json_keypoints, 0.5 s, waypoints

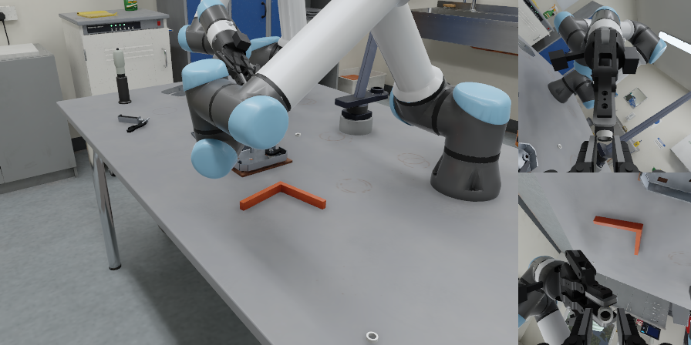R 437 64 230, 16 87 -46, -93 -3 -37, 25. L 453 111 209, -72 -68 11, -33 48 81, 15. Camera 982 944 498, -50 -75 -44, -83 55 -1
{"right": {"points": [417.0, -40.4, 285.7, 457.3, 64.6, 238.3, 415.9, 63.5, 221.6]}, "left": {"points": [539.6, 193.1, 195.5, 447.2, 119.5, 223.2, 458.9, 102.6, 194.6]}}

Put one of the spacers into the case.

{"right": {"points": [418.1, -35.2, 282.6, 458.4, 69.9, 235.3, 417.0, 68.7, 218.6]}, "left": {"points": [539.6, 193.3, 195.5, 448.6, 117.7, 219.8, 457.5, 104.8, 198.1]}}
